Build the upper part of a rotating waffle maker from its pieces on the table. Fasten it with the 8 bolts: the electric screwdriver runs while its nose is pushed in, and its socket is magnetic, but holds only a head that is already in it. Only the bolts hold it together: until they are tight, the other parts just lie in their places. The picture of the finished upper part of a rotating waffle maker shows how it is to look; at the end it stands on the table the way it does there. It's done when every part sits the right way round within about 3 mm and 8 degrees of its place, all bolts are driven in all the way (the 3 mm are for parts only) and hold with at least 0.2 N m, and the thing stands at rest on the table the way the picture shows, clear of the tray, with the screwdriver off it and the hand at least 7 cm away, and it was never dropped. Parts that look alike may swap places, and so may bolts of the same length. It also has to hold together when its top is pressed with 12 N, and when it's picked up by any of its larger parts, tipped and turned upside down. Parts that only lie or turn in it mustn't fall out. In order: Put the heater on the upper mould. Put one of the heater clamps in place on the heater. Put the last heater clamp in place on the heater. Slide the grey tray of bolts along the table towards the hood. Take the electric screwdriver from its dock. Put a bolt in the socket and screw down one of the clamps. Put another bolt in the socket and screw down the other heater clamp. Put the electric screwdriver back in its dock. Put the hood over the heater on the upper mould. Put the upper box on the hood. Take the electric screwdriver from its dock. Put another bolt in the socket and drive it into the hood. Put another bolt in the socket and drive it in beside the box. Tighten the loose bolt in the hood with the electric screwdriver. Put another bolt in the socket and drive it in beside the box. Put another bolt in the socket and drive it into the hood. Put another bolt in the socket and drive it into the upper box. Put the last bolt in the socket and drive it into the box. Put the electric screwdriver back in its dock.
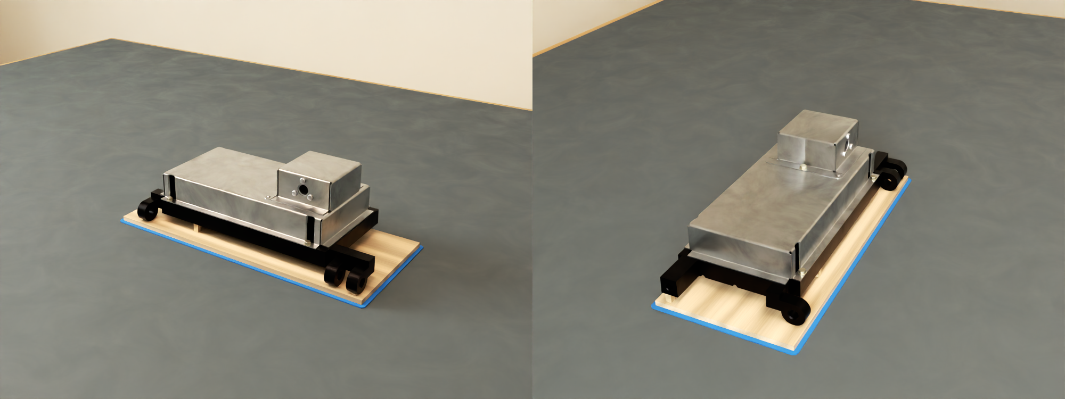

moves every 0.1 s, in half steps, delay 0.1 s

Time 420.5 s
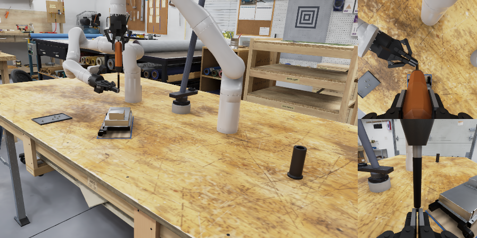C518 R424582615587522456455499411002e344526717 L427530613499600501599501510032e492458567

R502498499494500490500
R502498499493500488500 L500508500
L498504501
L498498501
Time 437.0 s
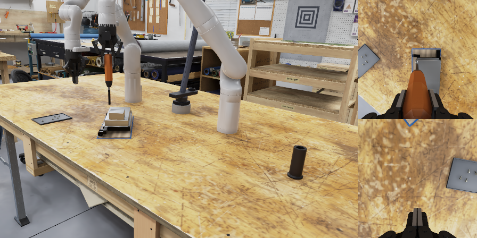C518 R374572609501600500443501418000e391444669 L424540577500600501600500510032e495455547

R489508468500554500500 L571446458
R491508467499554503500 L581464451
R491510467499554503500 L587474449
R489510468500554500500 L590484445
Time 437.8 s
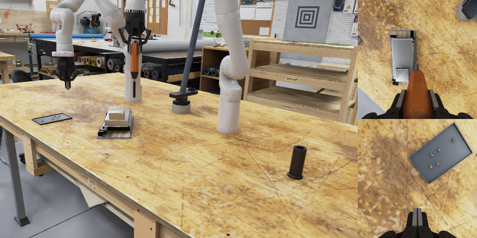C518 R369577595501600500401501486000e389446653 L457527557499600501600501510032e532438542

R489508468501556502500 L531494481
R490510470500556500500 L514496492
R489510468500556500500
R490510465500558500500e497512467
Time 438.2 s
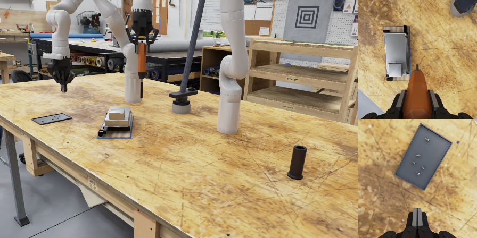C518 R367579587500600500406500533000e389448643 L463526553500600501599500510032e541436544

R490510465501558502500
R488512466501558502500
R488510466498558501500
R488510466498558501500 L500498500
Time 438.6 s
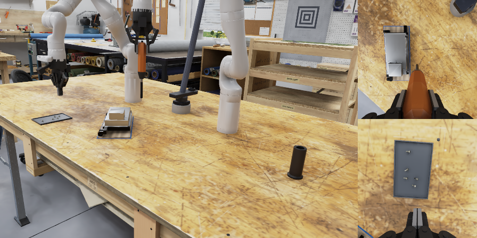C518 R364581581500600500425500566000e389450637 L463526553500600501600500510032e541436544

R490512465500558500500
R490512465500560500500
R486512467501560502500
R488512466501558502500
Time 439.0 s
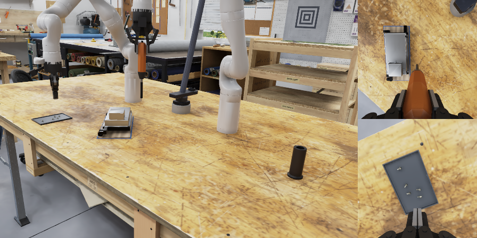C518 R362584573500600500461500592000e390453628 L463526553500600501600500510032e541436544

R488512466500560500500
R488514466500560500500
R488514466500560500500
R488514466501560502500
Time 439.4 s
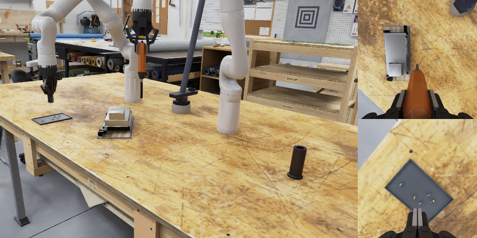C518 R359586566500600500504500600000e391457620 L463526553500600501600500510032e541436544

R486518467501560502514
R491524463500558500508e501528461
R489530468500556500500
R489536474500548500500
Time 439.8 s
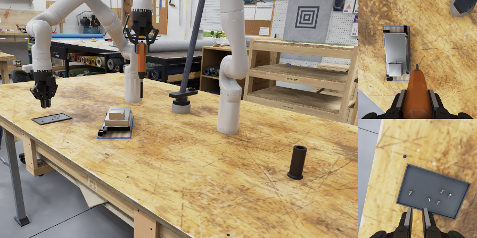C518 R356591559500600501547499588014e393462611 L463526553500600501600500510032e541436544

R493538479498536501500
R495536489498522501500
R500530494500510500500
R499528498
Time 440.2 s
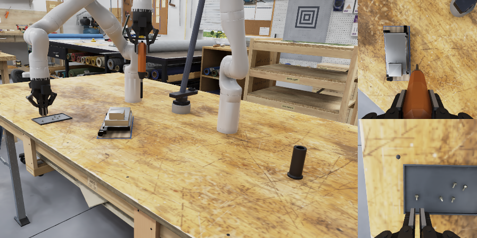C518 R355598555500600500566500575006e392468604 L463526553500600501600500510032e541436544

R500524500
R500514500
hold
hold
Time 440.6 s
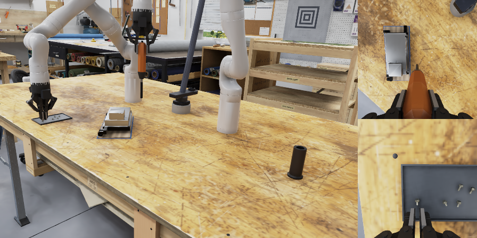C518 R355603555500600501566499575006e391471602 L463526553500600501600500510032e541436544

hold
hold
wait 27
R500504500500506500500
R500508500500510500500
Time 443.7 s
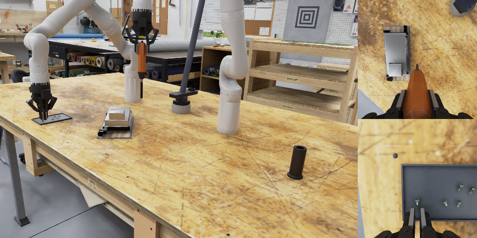C518 R355602555500600501567500575006e391471602 L463526553500600501600500510032e541436544

R500510500
R500508500
R500506500
R500508500
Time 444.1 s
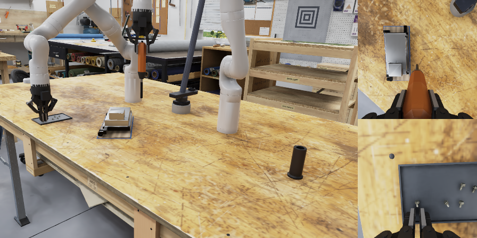C518 R355604555500600501570500572006e391472601 L463526553500600501600500510032e541436544

R500506500
hold
R498500501
R497500503
R495500504
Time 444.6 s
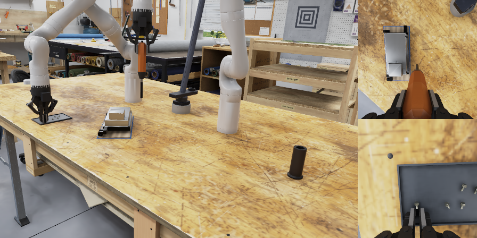C518 R355605555500600501570499572006e391472600 L463526553500600501600500510032e541436544

R495500504
R496502502
hold
R500504500
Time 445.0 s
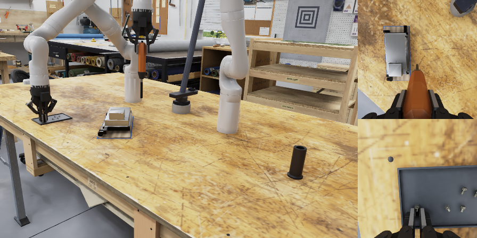C518 R354605556500600501570500572006e390472601 L463526553500600501600500510032e541436544

hold
R500502500500500500495
hold
hold
hold
